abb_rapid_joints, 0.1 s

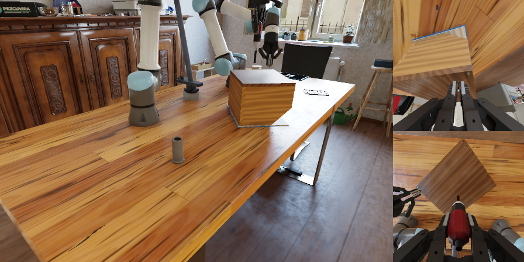R joints 36 6 73 78 90 33, 407 -1 420, 0 -1 -100, 6 -100 1, 30. L joints -1 -27 135 125 61 123, 402 177 248, 27 -48 -83, 87 50 0, 6. Camera 989 -1130 489, -58 69 -43, 76 64 1
T_ROB_R: MoveAbsJ [36.3,6.2,72.8,78.4,90.3,32.9], vmax, fine, tool0;
T_ROB_R: g_MoveTo 29.9;
T_ROB_L: MoveAbsJ [-1.4,-27.0,135.3,125.3,60.7,122.9], vmax, fine, tool0;
T_ROB_L: g_MoveTo 6.0;

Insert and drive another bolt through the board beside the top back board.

T_ROB_R: MoveAbsJ [36.3,6.2,72.6,78.3,90.3,32.9], vmax, fine, tool0;
T_ROB_R: g_MoveTo 20.0;
T_ROB_L: MoveAbsJ [-2.2,-27.4,135.8,125.2,60.6,121.4], vmax, fine, tool0;
T_ROB_L: g_MoveTo 0.2;
